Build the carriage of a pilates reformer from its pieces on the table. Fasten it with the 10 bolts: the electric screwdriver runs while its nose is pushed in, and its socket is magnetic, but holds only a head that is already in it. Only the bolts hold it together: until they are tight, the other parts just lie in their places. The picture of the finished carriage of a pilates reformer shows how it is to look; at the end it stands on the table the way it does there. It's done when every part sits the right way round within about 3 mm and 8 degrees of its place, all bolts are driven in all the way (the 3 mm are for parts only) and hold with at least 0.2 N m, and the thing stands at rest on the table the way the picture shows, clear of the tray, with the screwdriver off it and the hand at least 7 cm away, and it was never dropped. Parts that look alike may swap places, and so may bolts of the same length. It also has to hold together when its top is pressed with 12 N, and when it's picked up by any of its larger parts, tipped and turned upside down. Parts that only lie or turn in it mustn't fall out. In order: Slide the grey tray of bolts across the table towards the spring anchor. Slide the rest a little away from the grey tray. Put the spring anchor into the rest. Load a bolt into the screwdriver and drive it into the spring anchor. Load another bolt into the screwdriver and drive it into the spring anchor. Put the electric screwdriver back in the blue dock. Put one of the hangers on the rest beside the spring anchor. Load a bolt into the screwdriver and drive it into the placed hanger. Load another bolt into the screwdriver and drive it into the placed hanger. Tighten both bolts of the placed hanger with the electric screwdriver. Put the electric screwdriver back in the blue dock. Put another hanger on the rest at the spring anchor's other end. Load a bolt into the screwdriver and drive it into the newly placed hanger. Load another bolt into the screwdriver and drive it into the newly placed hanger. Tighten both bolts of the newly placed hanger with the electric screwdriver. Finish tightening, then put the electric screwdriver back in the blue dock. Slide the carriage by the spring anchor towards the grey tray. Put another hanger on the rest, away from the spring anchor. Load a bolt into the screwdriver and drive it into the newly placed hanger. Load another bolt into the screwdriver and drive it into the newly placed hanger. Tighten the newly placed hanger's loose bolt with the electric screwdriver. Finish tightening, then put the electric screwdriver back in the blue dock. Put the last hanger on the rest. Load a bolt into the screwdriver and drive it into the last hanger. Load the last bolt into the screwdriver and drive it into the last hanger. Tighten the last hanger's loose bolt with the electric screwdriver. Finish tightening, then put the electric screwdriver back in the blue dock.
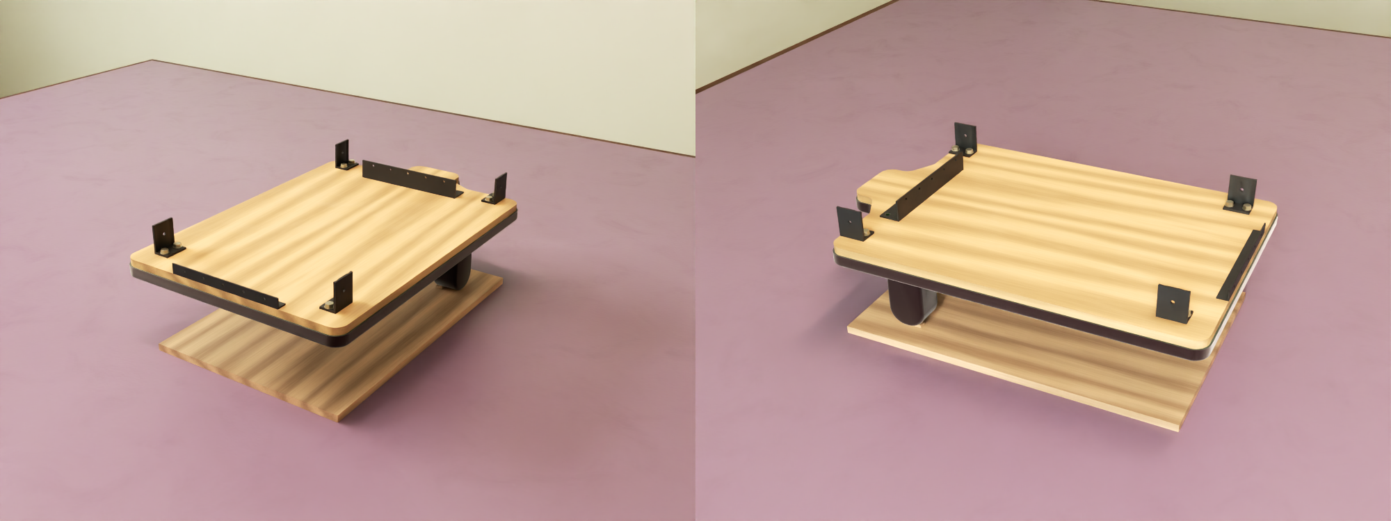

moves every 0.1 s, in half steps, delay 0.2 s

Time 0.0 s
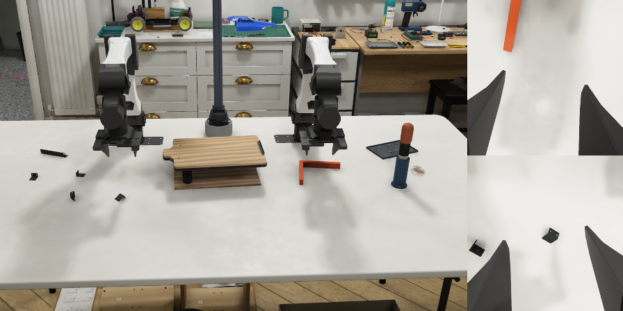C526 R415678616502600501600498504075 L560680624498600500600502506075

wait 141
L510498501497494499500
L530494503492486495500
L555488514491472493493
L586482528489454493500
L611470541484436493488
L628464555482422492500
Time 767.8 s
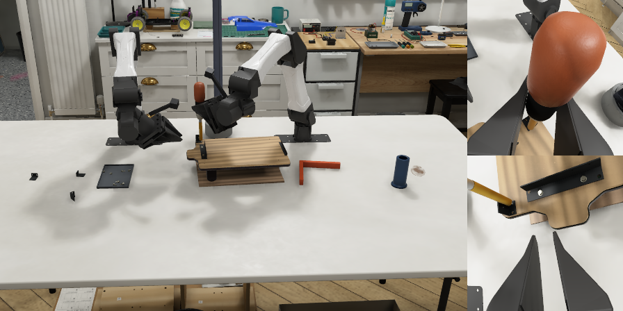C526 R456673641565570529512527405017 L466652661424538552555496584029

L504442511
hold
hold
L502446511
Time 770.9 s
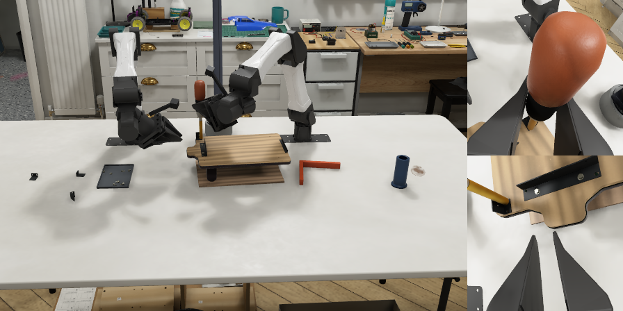C526 R456673641565570529512527405017 L466650661423537552555496584029

hold
hold
hold
hold
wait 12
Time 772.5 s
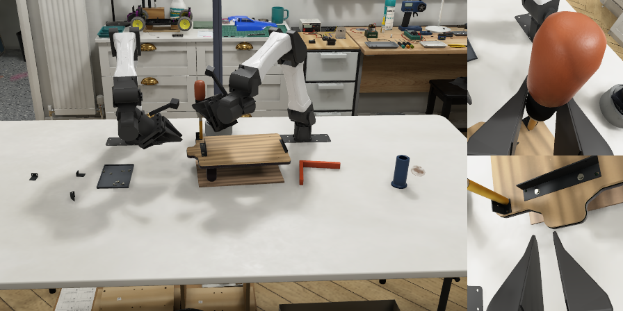C526 R456673641565570529512527405017 L466650661423537552555496584029

hold
hold
hold
hold
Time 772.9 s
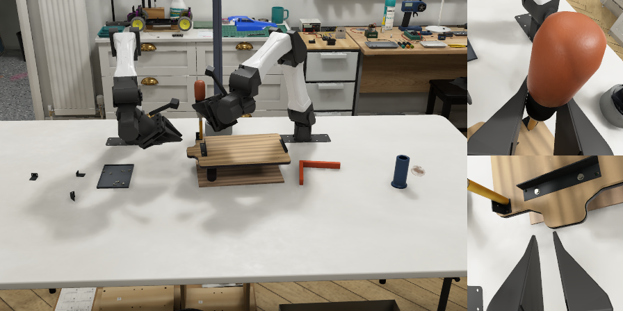C526 R456673641565570529512527405017 L466650661423537552555496584029

hold
hold
hold
hold
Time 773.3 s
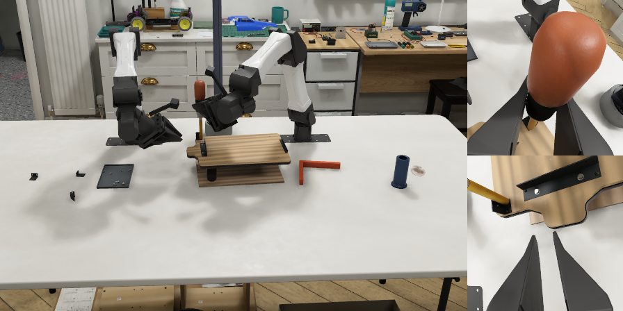C526 R456673641565570529512527405017 L466650661423537552555496584029

hold
hold
hold
hold
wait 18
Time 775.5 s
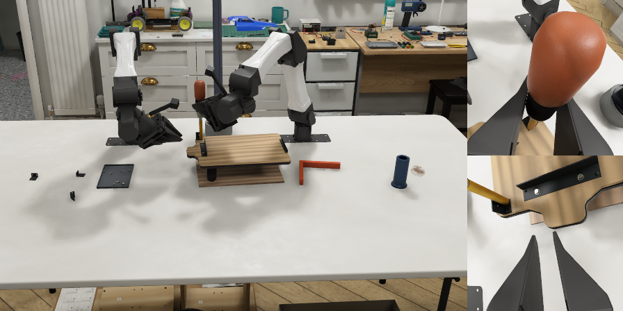C526 R456673641565570529513527405017 L466650661423537552555496584029

hold
R498508501506500506503
R507504491504502500500 L502452511494502513500
R520502474502504492496 L500456516491502512500
R541502455502506485500 L501460521490502511500
R564504432505508476496 L502460522488502512500
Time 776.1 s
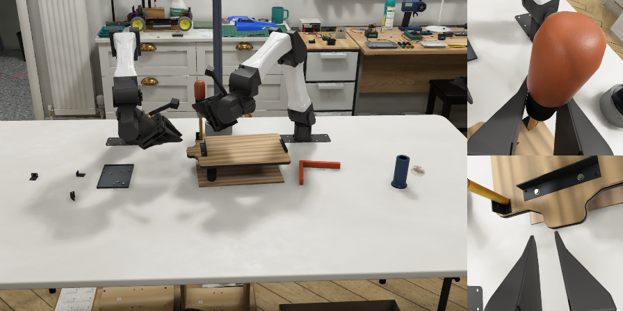C526 R456673641565570529513527405020 L466650661423537552555496584029

R587504411506510466500 L503460521488500512500
R602508402509512460497 L503460517
R601512408510512459500 L503460512493500511500
R593518422514510461500 L503460510
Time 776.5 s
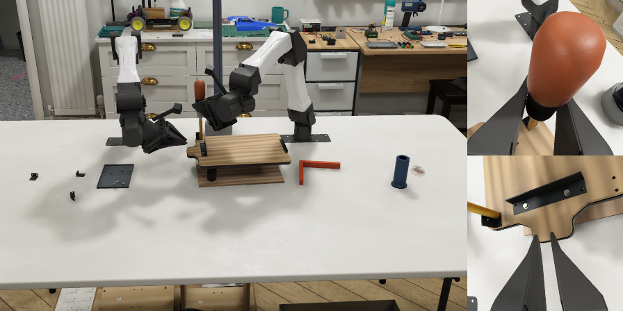C526 R462675636569565530513529405012 L466650662423539551555499583029

R571518439514510469500
R551518456513508478500
R531512470510506485500
R523514477508504490503
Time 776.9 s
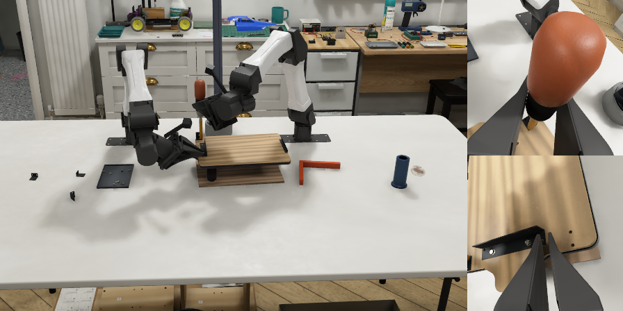C526 R474679626579553531514533407008 L466650663423539551555499584029

R520518479503502493503 L503458512
R517522481501500497503 L504454514494500513500
R515526482498500501497 L506444518492500514500
R513530483 L510432520490500518500
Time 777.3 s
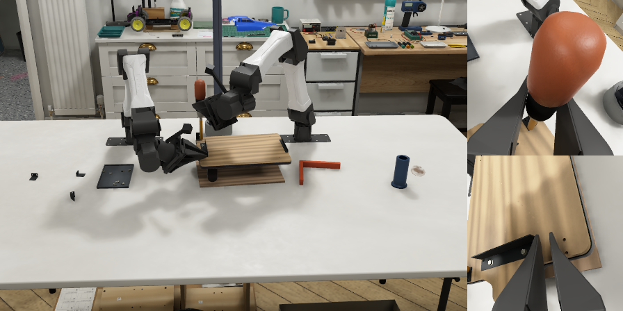C526 R476679624582547532514538409010 L466650662423540550555500584029

L513418525486502520500
L517404529484502524500
R511514491497498502500 L518396531485502525500
R511492491492500498500 L518402531485502525500
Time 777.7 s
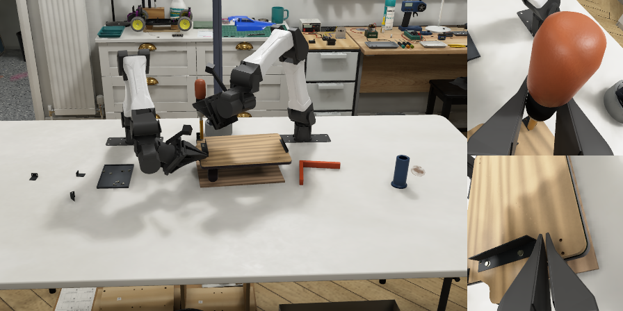C526 R476679623583546531514537408004 L467649663423542548554503584029

R511476491488500495500 L515420526
R511462491483500494500
R512458493
R512458493
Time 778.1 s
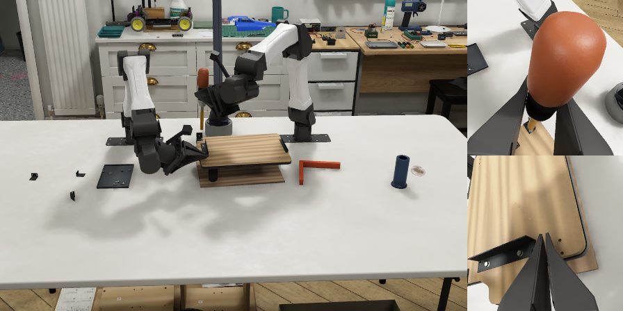C526 R476679623583546531514537408004 L469641665421541545554512583029

hold
hold
hold
hold
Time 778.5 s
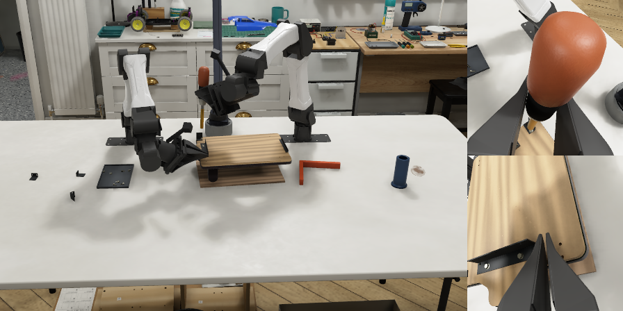C526 R476677623584546530514534407004 L469641665421541545554512583029

hold
hold
hold
hold
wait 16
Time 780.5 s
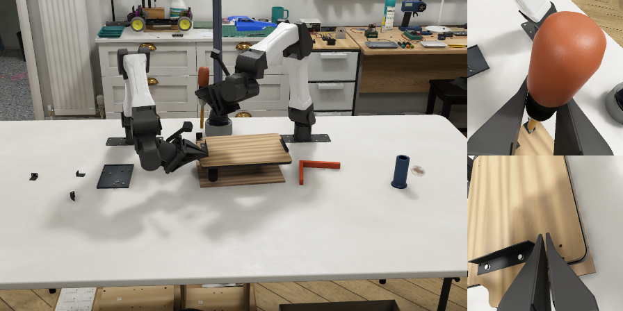C526 R477677623584546529514534407004 L469641665421541545554512583029

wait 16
R507474496491500496500
hold
hold
hold
hold
hold
hold
hold
hold
hold
R498476497487500498500 L514446512500500516500
R487480498485502502500 L526434508501496518500
R470482497477502509500 L544410507497492523500
R454486493468504517504 L562386507490486527500
R426504488462508530500 L584362513484482533500
R398526481456510543505 L598348523479478536500
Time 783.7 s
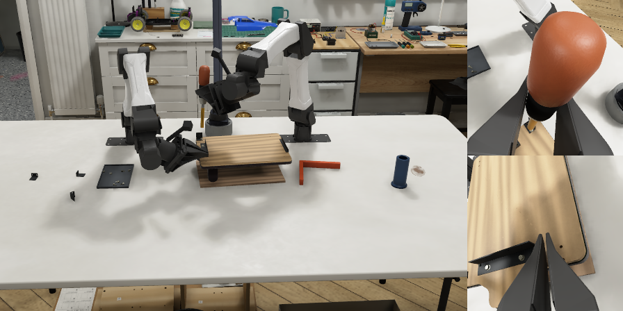C526 R476676622583548528513531406004 L471638664419540542551515585029

R376548478454512555500 L599352534478480534500
R358564477453512565500 L592370541482482532500
R347570481457512572500 L572396543488488526500
R341568487459510576500 L554424540493494520500
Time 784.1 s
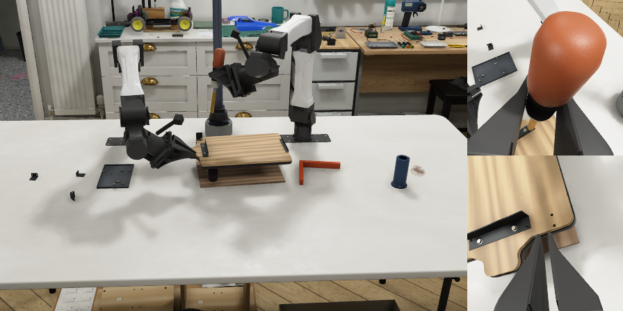C526 R465677620578561516505520402008 L482623663411537527539531587029

R336560490463510578500 L535448535500498516500
R334554494468510579506 L522462529
R328546500472510579500 L515468526503502512500
R323540507477512579500
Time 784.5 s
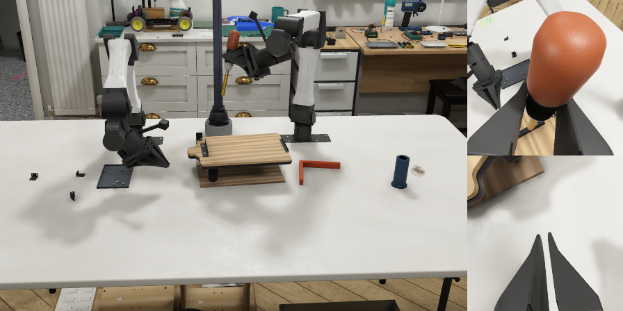C526 R442687618553585498492503400008 L491612666407532516530542586029

R325534515484512575497
R338532521491510571500
R365542524501506557500
R399556525510502545500
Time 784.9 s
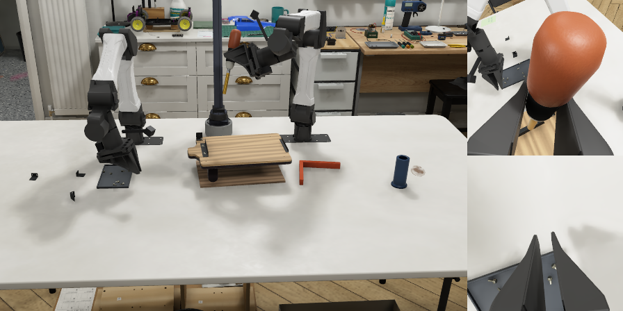C526 R422692619527596488486492401012 L491612667407532516529542586029

R431556525514500531500
R458552520514498520500
R474544515
hold
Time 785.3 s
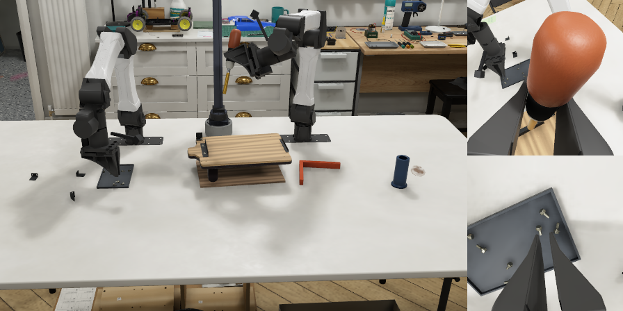C526 R406698622504599490484491402011 L492612667407532516529541586029

hold
R488520507
hold
hold
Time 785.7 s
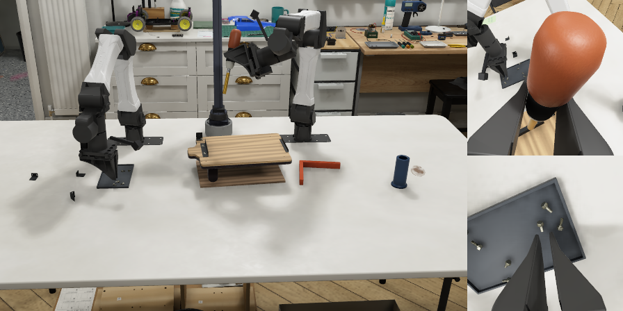C526 R405700623502600492484493402011 L492612667407532516529541586029

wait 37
R494514506504500502500
R499510503504500500500
R501512502
R502516503506500499500
R500518504
R500520504509500499500
R499520505
hold
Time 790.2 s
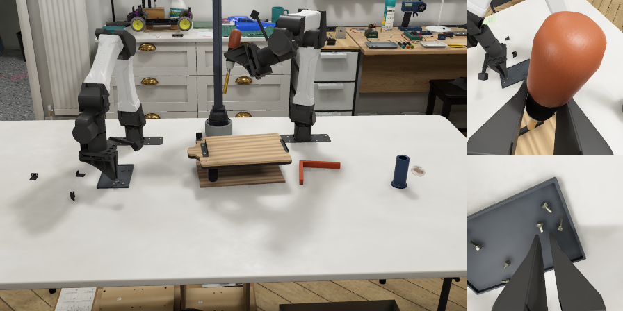C526 R405701623502600493484494401011 L492612667407532516529541586029

R499516505506500499500
R499518505506500499500
R499520505
R499522505509500499500
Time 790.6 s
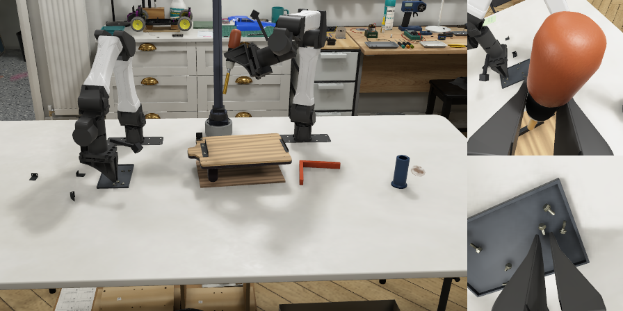C526 R405702623503600495484495401011 L492612667407532516529541586029

R499520505
hold
R498502501500500500500
R498490497497500502497
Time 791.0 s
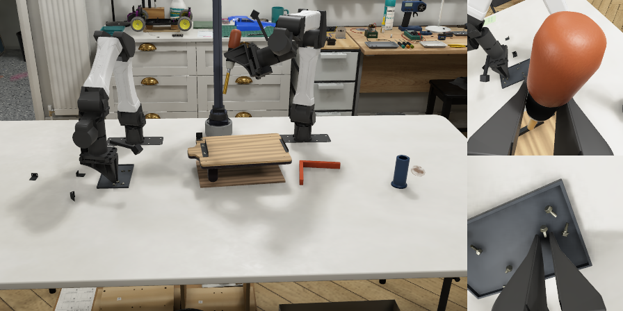C526 R405703624503600497484497401011 L492612667407532516529541586029

R497486495494500501500
R496486498
R496486498
hold
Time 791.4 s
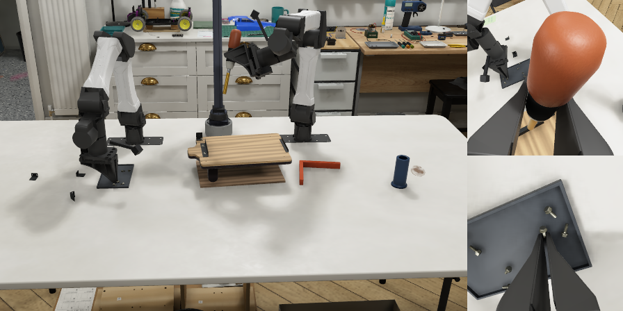C526 R405703623503600496484497401005 L492612667407532516529541586029

R501486497
R502486496495500499500
R504484495493500497500
R509484495492500495500
R510484494
R510482494493500492500
R510482494
R510484494
R511496498498500492500
R511510503503500493500
R512516505505500492500
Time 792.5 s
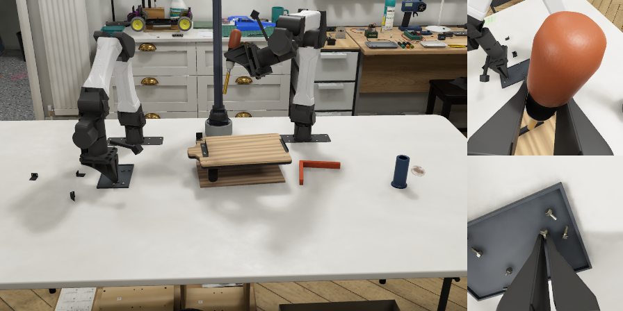C526 R406703623505600496484497401005 L492612667407532516529541586029

R511518507507500491500
R511518507507500491497
hold
hold
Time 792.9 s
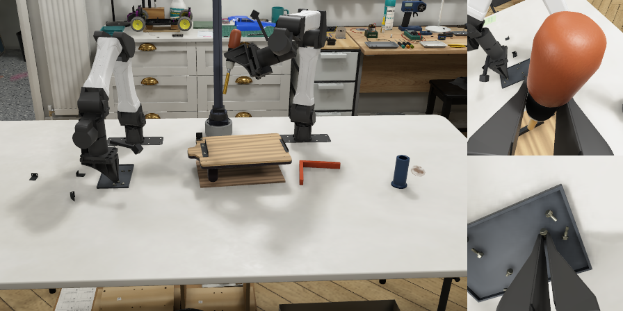C526 R406703623506600496484497401005 L492612667407532516529541586029

R509516507
hold
R509516507506500494506
hold
hold
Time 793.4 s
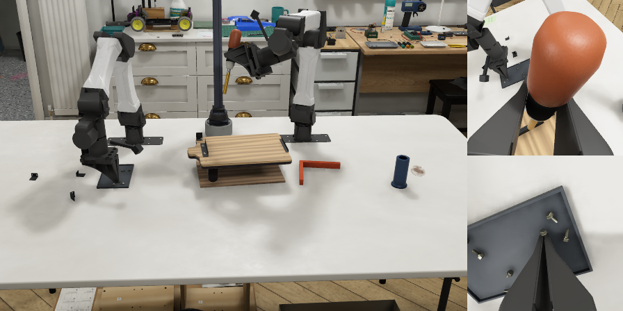C526 R406703623506600496484497401002 L492612667407532516529541586029

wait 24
R509506504504498495500
R511480496493496497500
R521458488486492497500
R534440482482488492500
R558426477476482484500
R591414474475474473500
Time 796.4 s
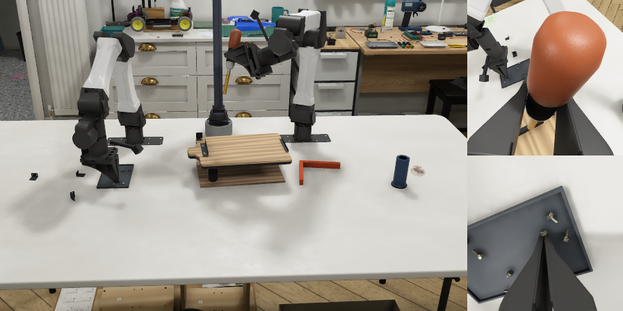C526 R407703623507600496485497401002 L492612667407532516529541586029

R622418479478468462500
R647432489487462450500
R665442504494460443500
R670436516497458439500
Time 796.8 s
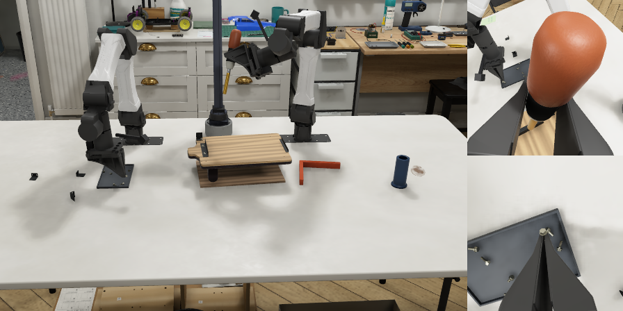C526 R415696620514598489492490401002 L492612667407532516529541586029

R670428525500456437500
R666420532502456436500
R662414539503456435500
R657408549505456434500
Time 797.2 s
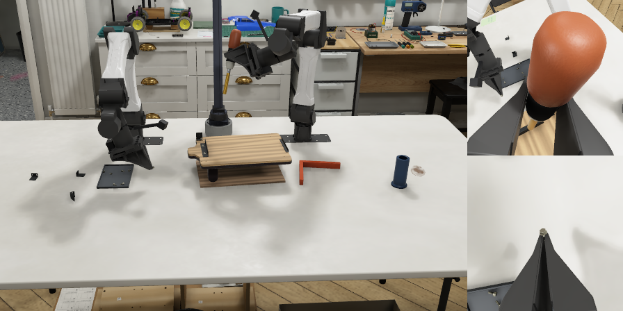C526 R438689622538592490508486401002 L492612667407532516529541586029

R651404559510456434500
R642398567511456433500
R634392574514456434500
R622388581516454433500
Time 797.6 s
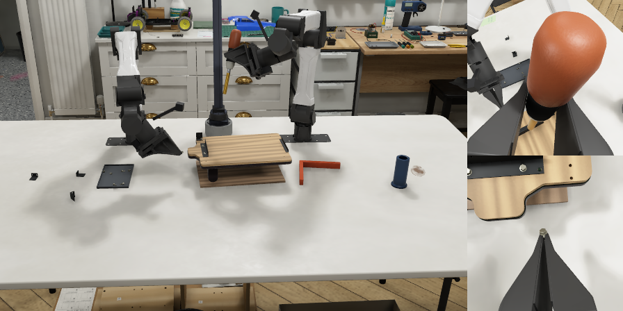C526 R460678627562578501524482405002 L492612667407532516529541586029

R610386584518456436500
R594392579518458440500
R574404570518464448500
R553422554517472458500
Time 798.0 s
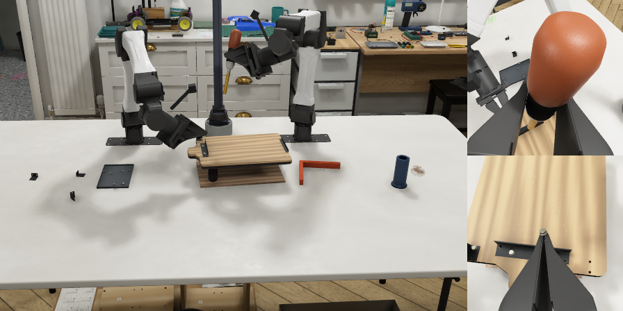C526 R478664638579558520538478410002 L492612667407532516529541586029

R537440539516480467500
R523458523512486477500
hold
R510482506
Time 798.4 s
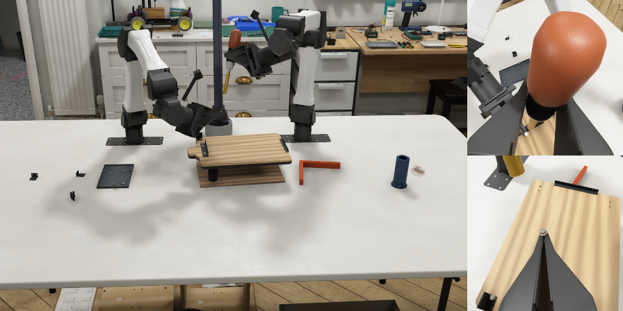C526 R487653648585540535547475415002 L492612667407532516529541586029

hold
hold
hold
R508494502504496495500
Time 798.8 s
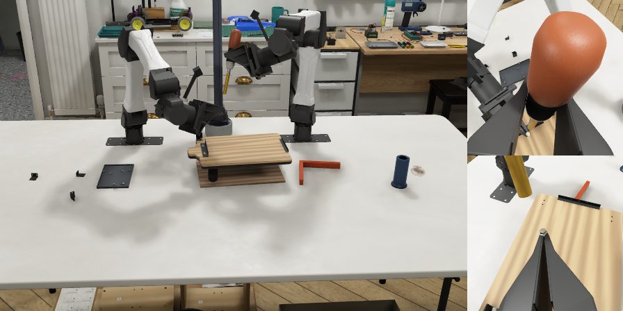C526 R488650649586535538547475416002 L492612667407532516529541586029

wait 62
R505496501 L507472519
R503496501501498497500 L504478511499504510500
R500496500499500498500 L499484503495504508500
L500488500494502506500
L499490498491502505500
L501492497490502503500
L500496496489502502500
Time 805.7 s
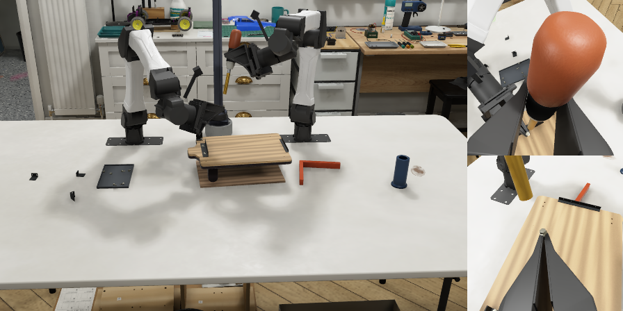C526 R488650649586534538547474416002 L492612667407532516529541587029

L498500489492502502500
L495506484498502501500
L494510478503502501500
L493512476504500500500
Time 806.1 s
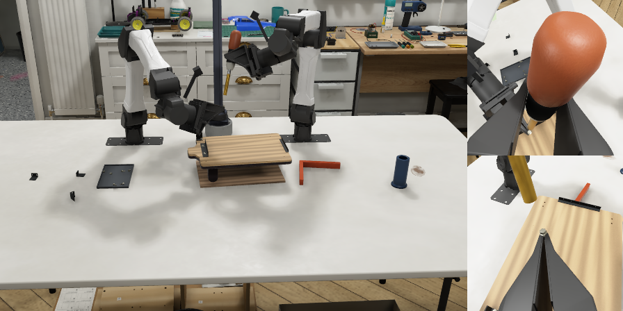C526 R488650649586534538547474416002 L492613666407533515529543586029

L492510479
L494504482503500501500
L495500487
L495500487502502503500
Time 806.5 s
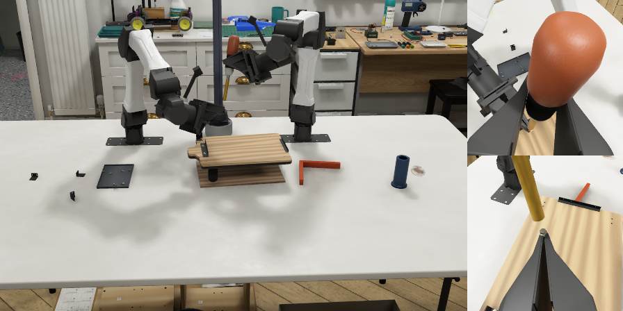C526 R488650649586534538547474416002 L490617663408535516530539587029

hold
hold
hold
hold
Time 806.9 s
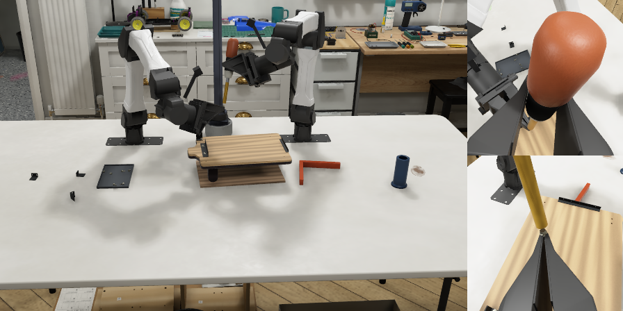C526 R488650649586534538547474416002 L490618662408536517530537588029

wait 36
L501480502498502508500
L502470511500504512500
L503466512501504513500
hold
L503466512
L503466512504504514500
hold
hold
hold
hold
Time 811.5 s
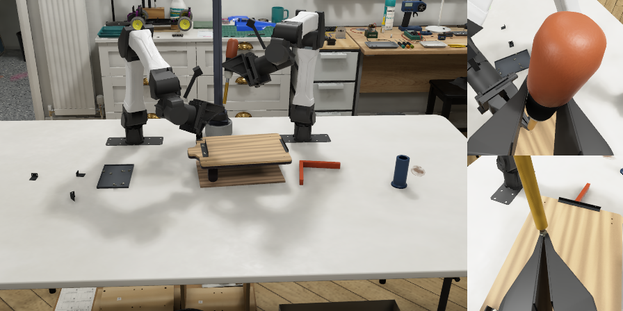C526 R488650649586534538547474416002 L490618662408536517530536588029

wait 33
L500476504502504511500
R501494502 L498490497502504508500
R501478506500498493500 L496506486504500502500
R501458513502496485500 L494524474502498496500
R501436521504492475500 L495544464503494489500
R500414528506490466500 L495560456500490481500
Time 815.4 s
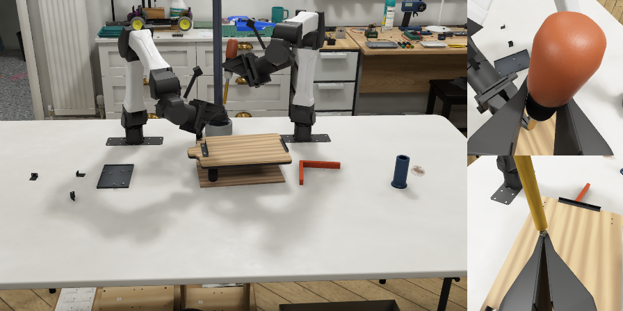C526 R488650649586534538547474416002 L490619661408536517530534589029

R498392536507486456500 L497578448501488474500
R496376544510484450500 L497594439501484467500
R495364547511482444500 L497602437500484465500
R496356551512480442500 L499604436499482463500
